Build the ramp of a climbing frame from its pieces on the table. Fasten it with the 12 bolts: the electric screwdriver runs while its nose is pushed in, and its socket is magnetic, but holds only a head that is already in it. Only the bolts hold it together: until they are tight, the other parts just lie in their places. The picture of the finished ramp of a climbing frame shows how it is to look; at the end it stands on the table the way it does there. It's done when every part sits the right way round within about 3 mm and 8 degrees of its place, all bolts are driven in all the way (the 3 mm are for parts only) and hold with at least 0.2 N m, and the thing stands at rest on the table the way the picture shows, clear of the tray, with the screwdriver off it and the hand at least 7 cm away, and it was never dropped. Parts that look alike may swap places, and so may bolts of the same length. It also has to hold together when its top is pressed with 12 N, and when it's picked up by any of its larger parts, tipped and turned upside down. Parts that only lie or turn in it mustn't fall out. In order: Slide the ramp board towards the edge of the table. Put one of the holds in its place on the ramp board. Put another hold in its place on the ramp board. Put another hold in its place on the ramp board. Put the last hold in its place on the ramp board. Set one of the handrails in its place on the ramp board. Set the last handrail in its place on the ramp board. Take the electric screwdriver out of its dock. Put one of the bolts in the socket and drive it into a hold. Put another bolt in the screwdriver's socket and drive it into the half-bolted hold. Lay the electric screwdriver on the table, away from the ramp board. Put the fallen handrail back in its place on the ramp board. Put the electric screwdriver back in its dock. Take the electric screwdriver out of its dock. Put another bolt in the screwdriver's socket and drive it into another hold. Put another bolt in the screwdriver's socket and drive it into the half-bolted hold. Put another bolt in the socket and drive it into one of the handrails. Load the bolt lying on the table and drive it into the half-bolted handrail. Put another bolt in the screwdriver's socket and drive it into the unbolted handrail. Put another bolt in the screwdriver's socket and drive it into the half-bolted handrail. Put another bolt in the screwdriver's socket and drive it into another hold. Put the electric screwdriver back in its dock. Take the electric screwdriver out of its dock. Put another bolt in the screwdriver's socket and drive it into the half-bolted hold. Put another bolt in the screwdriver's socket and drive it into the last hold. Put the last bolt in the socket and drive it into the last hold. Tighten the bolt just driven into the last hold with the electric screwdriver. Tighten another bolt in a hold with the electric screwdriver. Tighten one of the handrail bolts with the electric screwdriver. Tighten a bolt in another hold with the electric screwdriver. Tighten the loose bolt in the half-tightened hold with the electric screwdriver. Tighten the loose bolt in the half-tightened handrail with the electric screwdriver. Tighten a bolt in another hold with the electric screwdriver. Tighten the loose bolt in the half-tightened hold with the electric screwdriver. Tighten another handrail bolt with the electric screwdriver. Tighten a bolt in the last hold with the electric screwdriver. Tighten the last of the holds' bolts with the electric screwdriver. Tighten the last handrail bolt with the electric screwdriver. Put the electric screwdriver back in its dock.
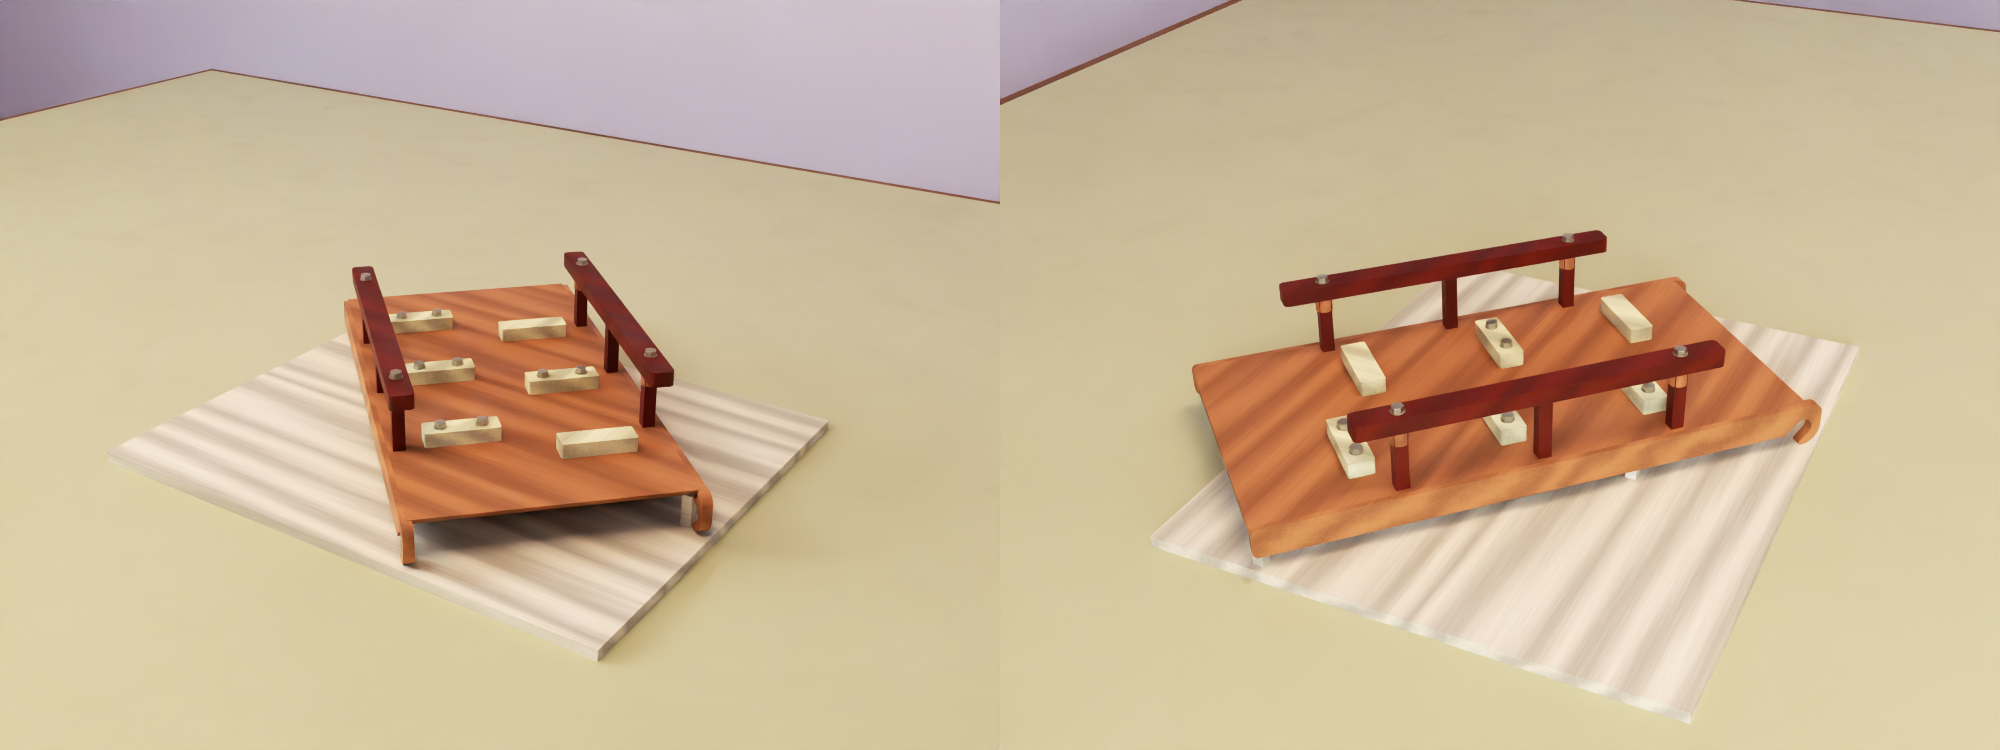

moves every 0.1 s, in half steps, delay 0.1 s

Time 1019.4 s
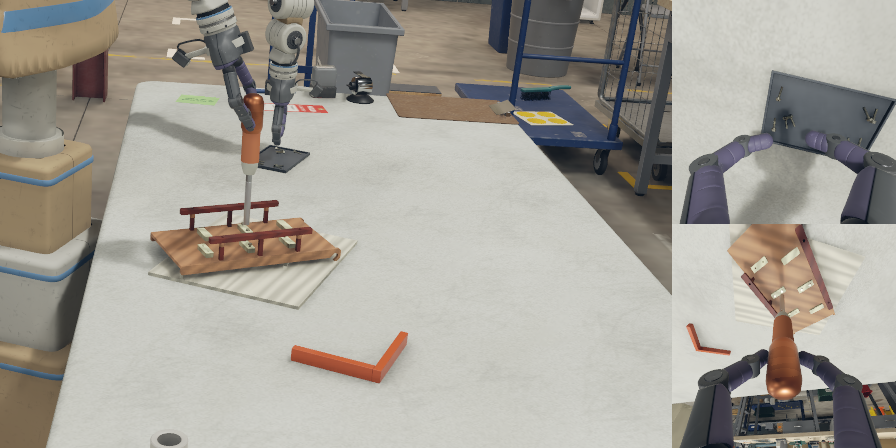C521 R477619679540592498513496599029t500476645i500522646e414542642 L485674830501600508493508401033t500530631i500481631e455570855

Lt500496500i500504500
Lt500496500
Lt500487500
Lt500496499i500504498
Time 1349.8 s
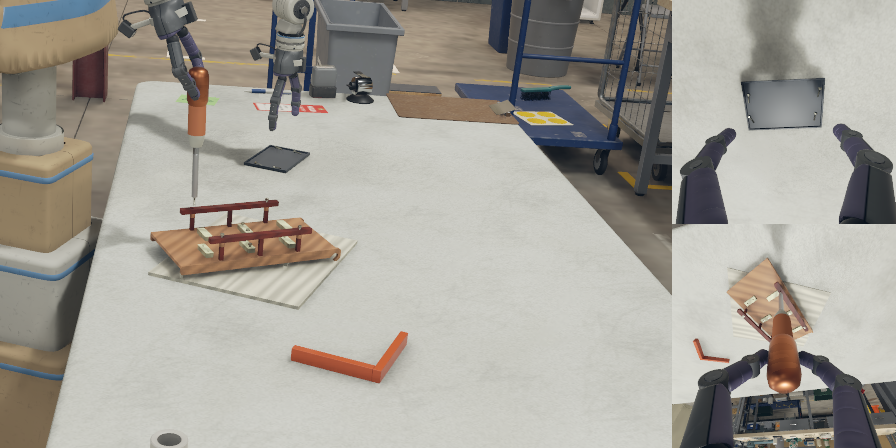C521 R453612692540592499513495599029t500476645i500522646e411527646 L487657818500600500533500595114t500566646i500435647e455566855

hold
R496500499
hold
R498500498
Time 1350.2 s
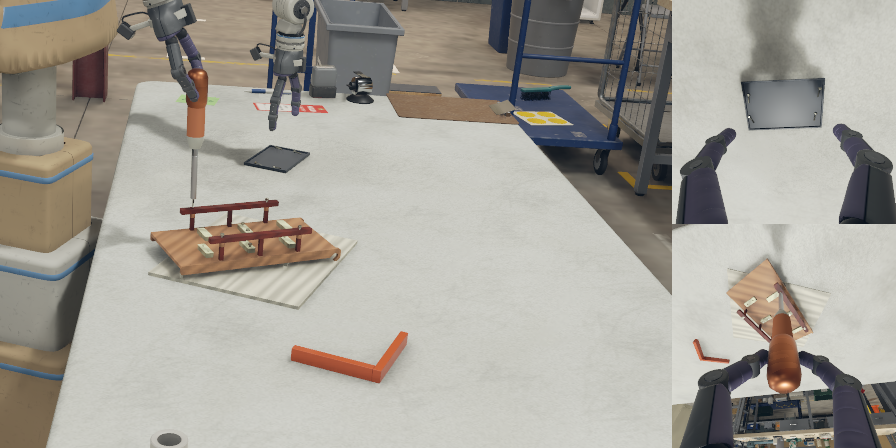C521 R453613692540592499513495599029t500476645i500522646e411528646 L487657818500600500533500595114t500566646i500435647e455566855

R498500498
R496500499
hold
R496498499
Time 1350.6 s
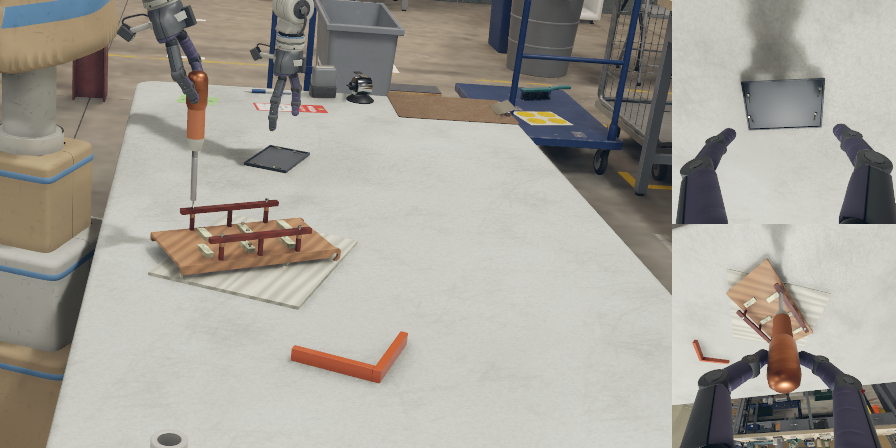C521 R453614692540592499513495599029t500476645i500522646e411528646 L487657818500600500533500595114t500566646i500435647e455566855

hold
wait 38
R498498498
R498502498
R498504498
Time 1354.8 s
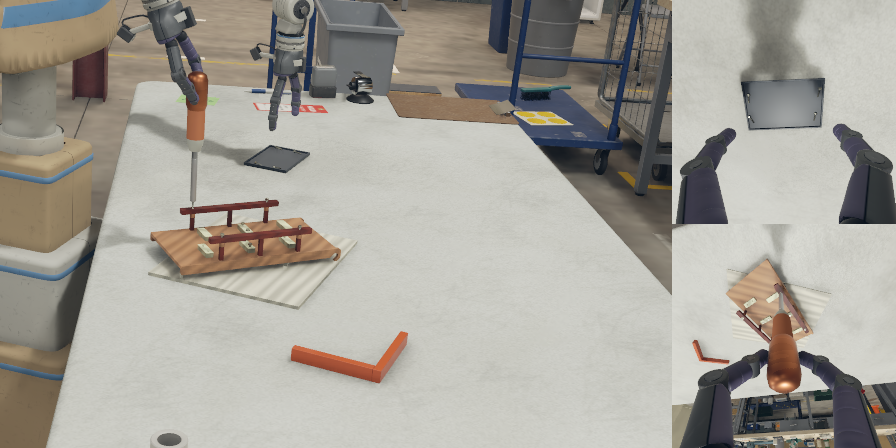C521 R453614692540592499513495599029t500476645i500522646e412529646 L487657818500600500533500595114t500566646i500435647e455566855

R498504498
R498504498
R498506498
R498506498
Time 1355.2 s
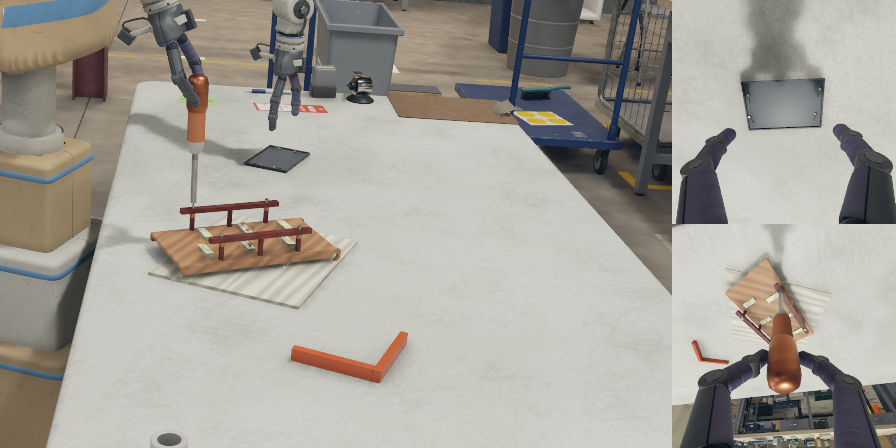C521 R453615692540591499513495599029t500476645i500522646e412529646 L487657818500600500532500595114t500566646i500435647e455566855

Ri500466483
R496502499
hold
hold
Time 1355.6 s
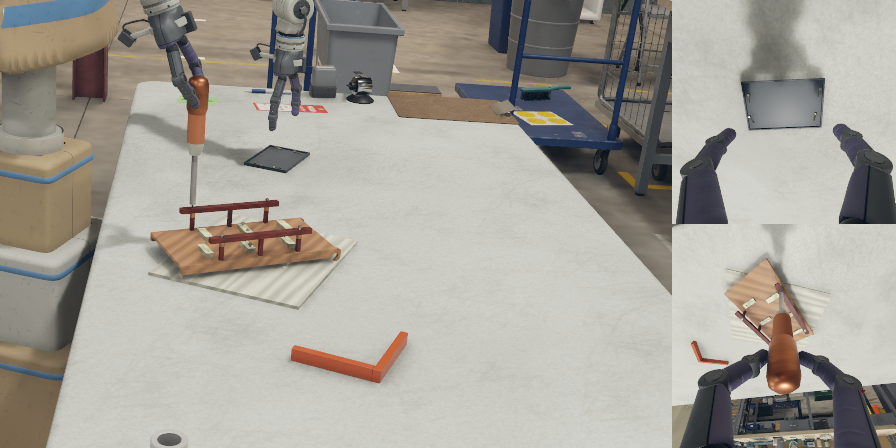C521 R453616692540591499513495599029t500476645i500521646e412530646 L487657818500600500532500595114t500566646i500435647e455566855

hold
hold
hold
R498498498
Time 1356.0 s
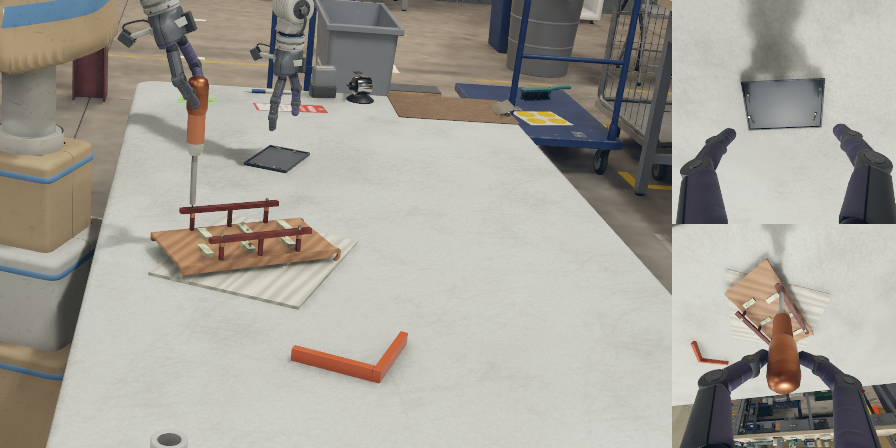C521 R453616692540592499513495599029t500476645i500521646e412530646 L487657818500600500532500595114t500566646i500435647e455566855

R498494498
hold
R496498499
R496500499
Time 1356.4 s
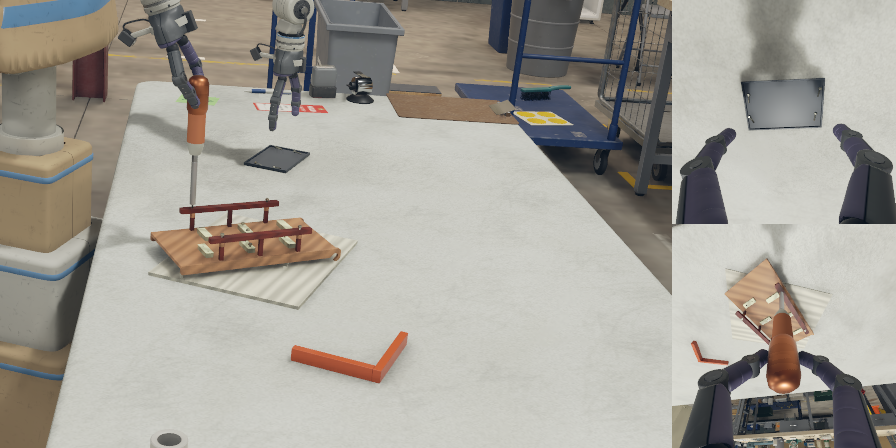C521 R454616692540592499513495599029t500476645i500521646e412530646 L487657818500600500533500595114t500566646i500435647e455566855

hold
hold
hold
hold
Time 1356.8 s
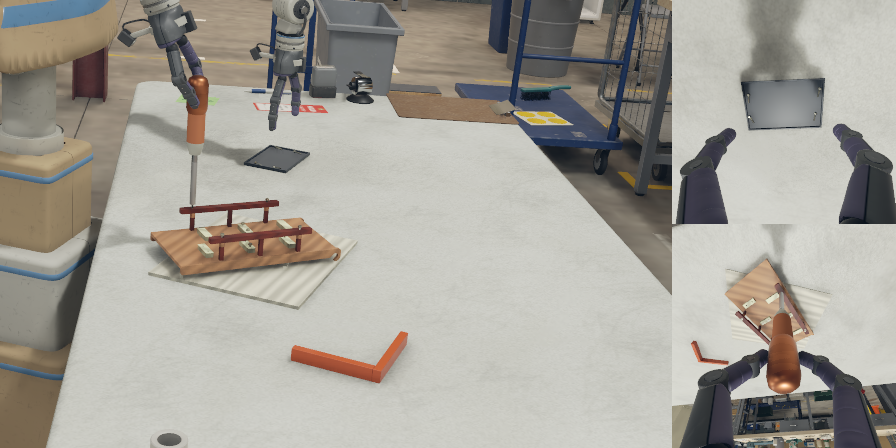C521 R453616692540592499513495599029t500476645i500521646e412530646 L487657818500600500532500595114t500566646i500435647e455566855

hold
hold
hold
hold
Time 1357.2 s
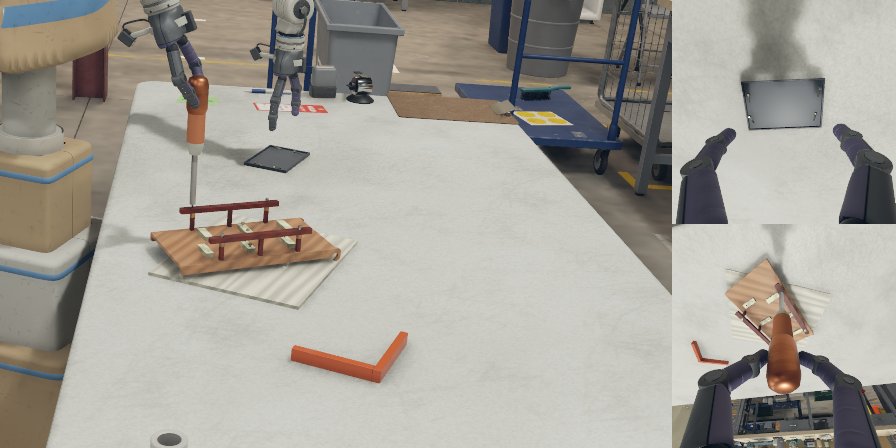C521 R453616692540592499513495599029t500476645i500521646e412530646 L487657818500600500533500595114t500566646i500435647e455566855

hold
hold
hold
hold
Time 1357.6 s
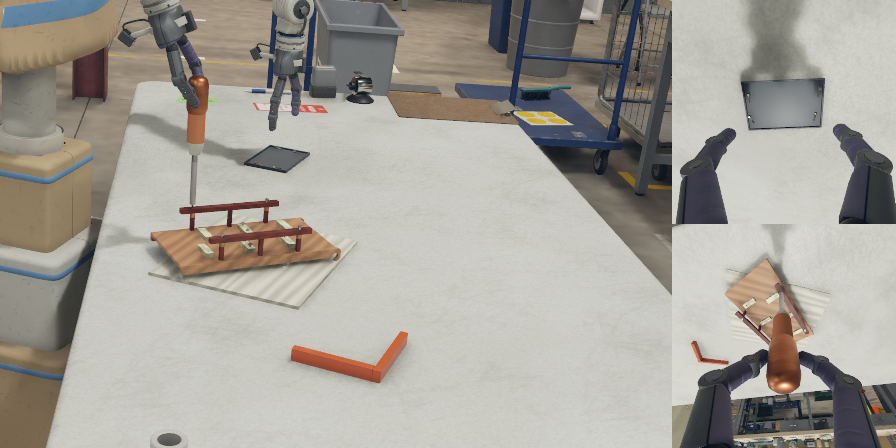C521 R453616692540592499513495599029t500476645i500521646e412530646 L487657818500600500533500595114t500566646i500435647e455566855

hold
hold
hold
hold
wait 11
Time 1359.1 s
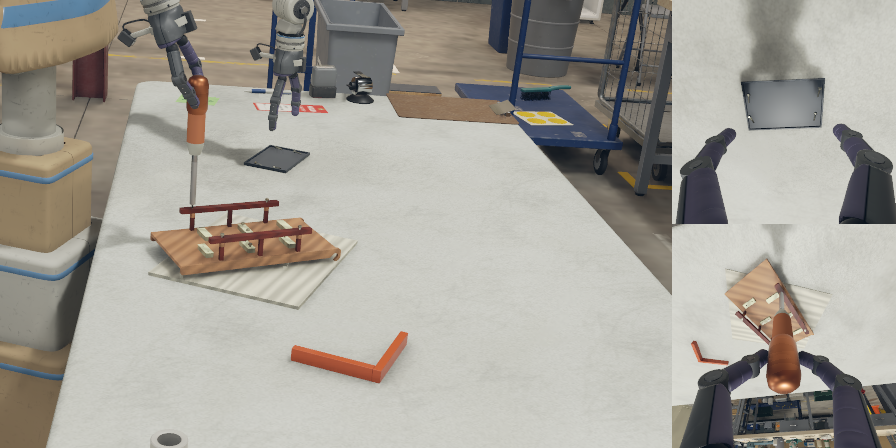C521 R453616692540592499513495599029t500476645i500521646e412530646 L487657818500600500533500595114t500566646i500435647e455566855

hold
hold
hold
hold
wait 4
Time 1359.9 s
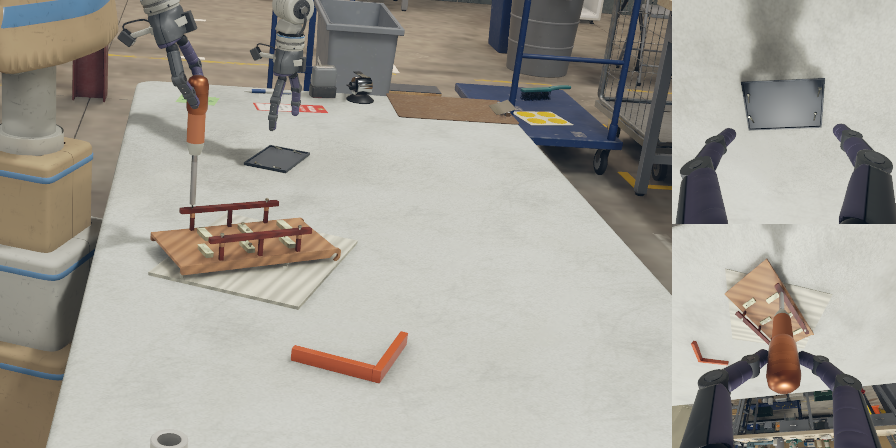C521 R453616692540592499513495599029t500476645i500521646e412530646 L487657818500600500533500595114t500566646i500435647e455566855

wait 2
R498496498
R498494498
R498492498
R495492497
hold
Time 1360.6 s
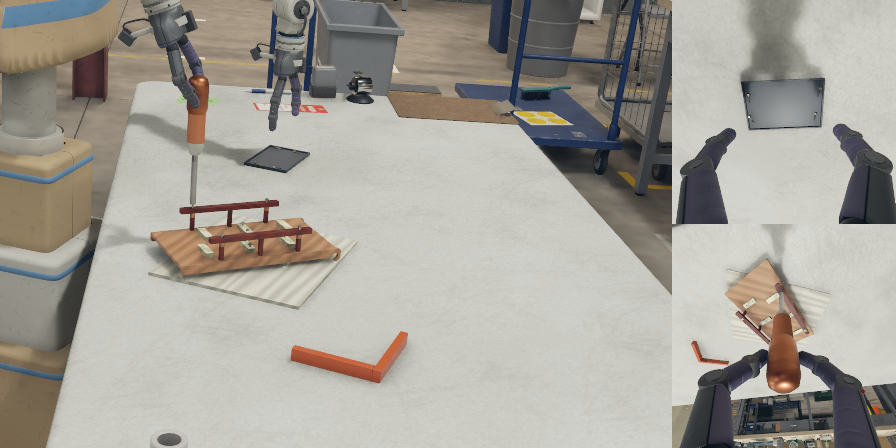C521 R454615691540592499513495599029t500476645i500521646e412530646 L487657818500600500533500595114t500566646i500435647e455566855

hold
R498498500
R498500500
hold
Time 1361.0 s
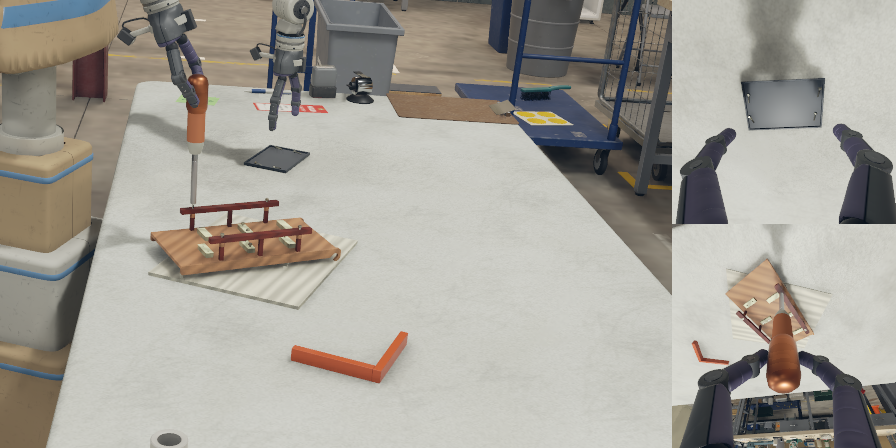C521 R453615691540592499513495599029t500476645i500521646e412530646 L487657818500600500533500595114t500566646i500435647e455566855

R496500499
hold
hold
hold
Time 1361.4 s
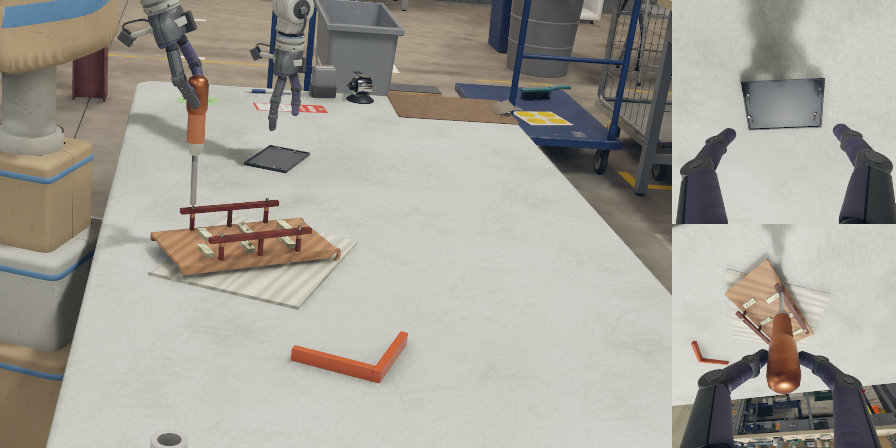C521 R453616691540592499513495599029t500476645i500521646e412530646 L487657818500600500533500595114t500566646i500435647e455566855

hold
hold
hold
hold
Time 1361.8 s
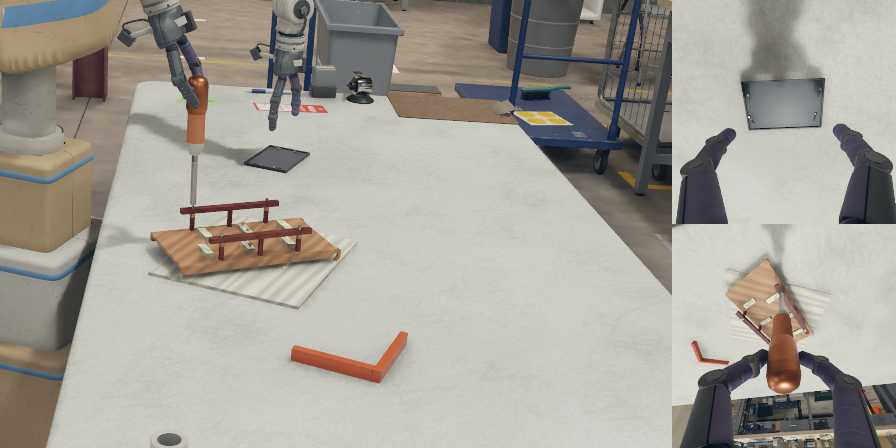C521 R453616691540592499513495599029t500476645i500521646e412530646 L487657818500600500532500595114t500566646i500435647e455566855

hold
hold
hold
hold
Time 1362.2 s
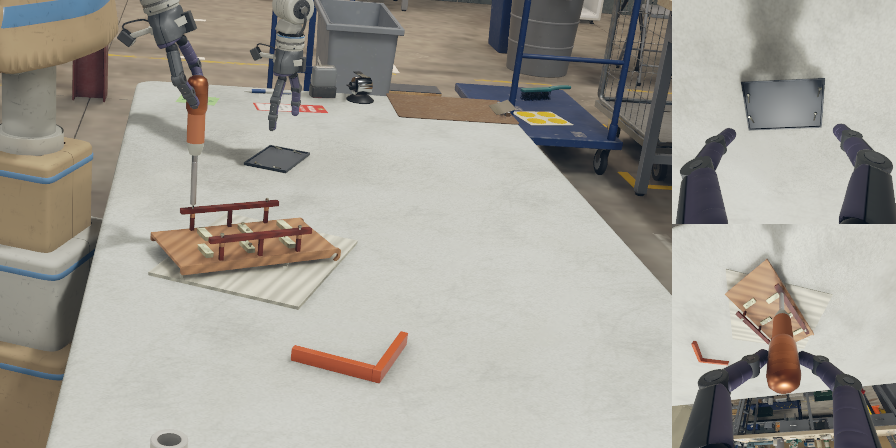C521 R453616691540592499513495599029t500476645i500521646e412530646 L487657818500600500533500595114t500566646i500435647e455566855

hold
hold
hold
hold
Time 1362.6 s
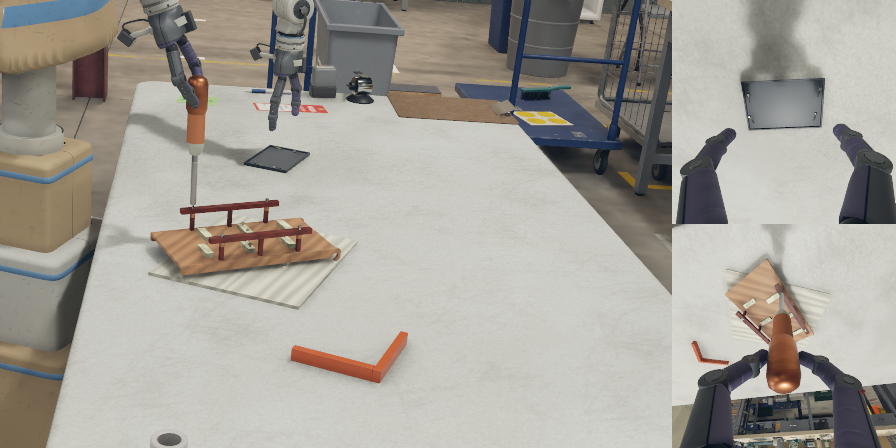C521 R453616691540592499513495599029t500476645i500521646e412530646 L487657818500600500533500595114t500566646i500435647e455566855

hold
hold
hold
hold
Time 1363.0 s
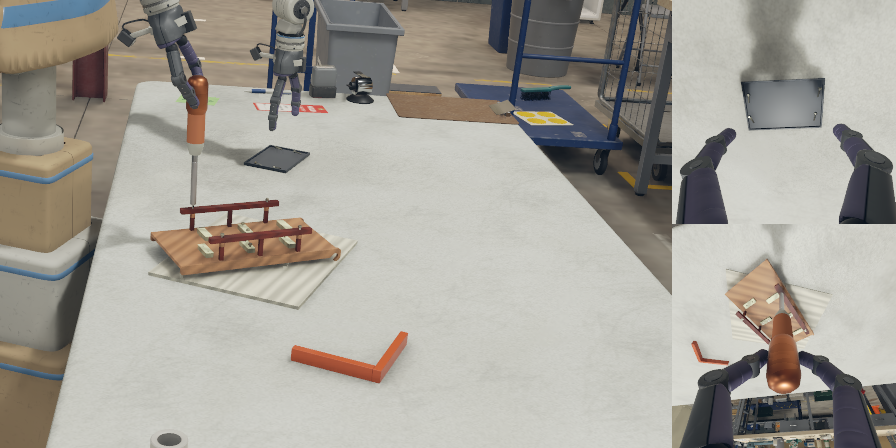C521 R453616691540592499513495599029t500476645i500521646e412530646 L487657818500600500533500595114t500566646i500435647e455566855

hold
hold
hold
hold
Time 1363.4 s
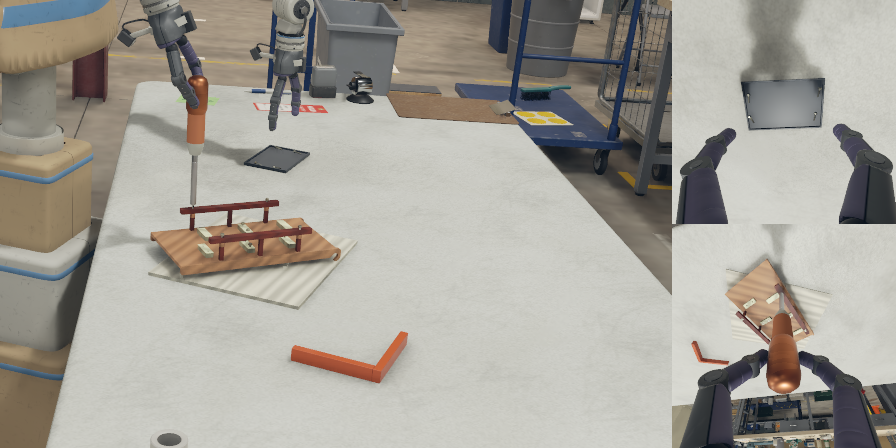C521 R453616691540592499513495599029t500476645i500521646e412530646 L487657818500600500533500595114t500566646i500435647e455566855

hold
hold
hold
hold
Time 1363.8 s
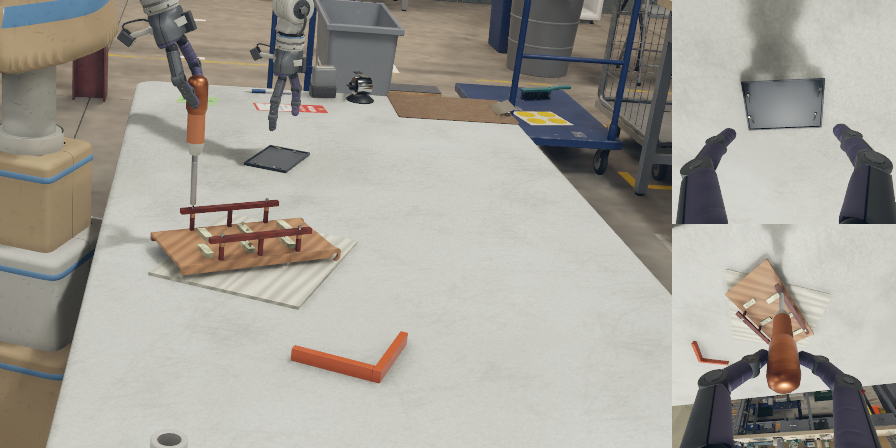C521 R453616691540592499513495599029t500476645i500521646e412530646 L487657818500600500533500595114t500566646i500435647e455566855

hold
hold
hold
hold
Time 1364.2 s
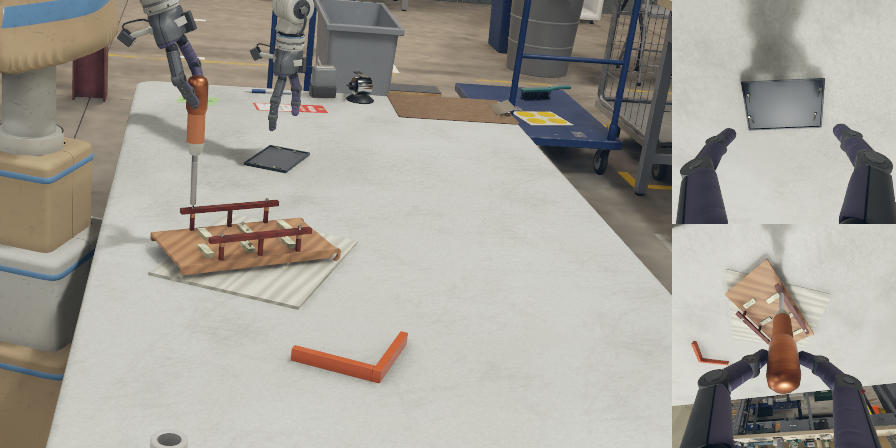C521 R453616691540592499513495599029t500476645i500521646e412530646 L487657818500600500533500595114t500566646i500435647e455566855

hold
hold
hold
hold
